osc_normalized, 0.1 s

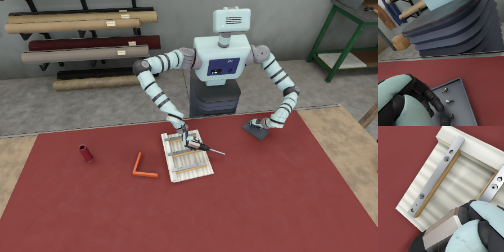R 552 -225 98, 27 88 -39, 21 -45 -87, 25, tips 13 20 104, 17 60 105, 3 56 105. L 400 172 8, -22 16 -96, 60 80 0, 2, tips 15 -29 90, 15 -50 92, 5 -37 62. Base. Camera 1181 -383 981, -65 11 -75, 15 99 1

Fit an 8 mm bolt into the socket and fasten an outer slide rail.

[0.002, -0.001, -0.001, 0.000, 0.000, 0.000, 0.74, 0.000, 0.000, 0.000, 0.000, 0.000, 0.000, 0.000, 0.000, 0.000, -0.001, 0.000, -0.016, 0.000, 0.000, 0.000, 0.95, 0.000, 0.000, 0.000, 0.000, 0.000, 0.000, 0.000, 0.000, 0.000, 0.000, 0.000, 0.000]
